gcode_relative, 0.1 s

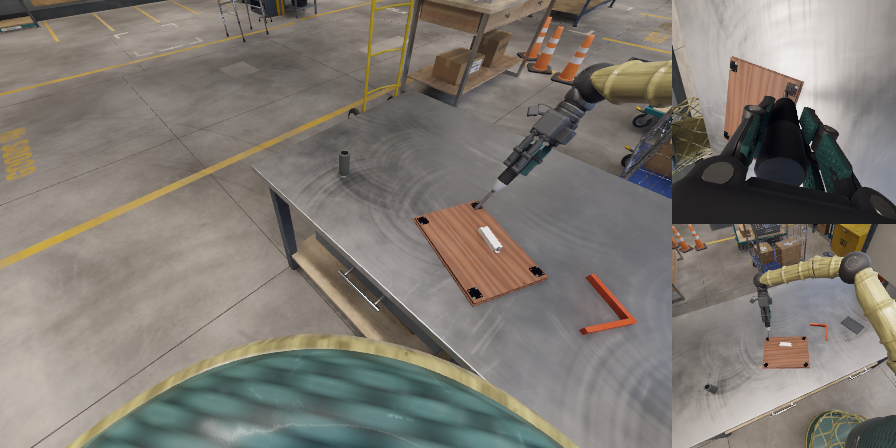R 845 -382 170, -26 37 -89, 43 -78 -45, 34. Camera 127 12 662, 63 12 -77, 19 -98 0

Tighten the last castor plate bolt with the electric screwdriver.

G91 G1 X0.2 Y-0.7 Z3.8 A0.3 B0.2 C0.2 S0.0
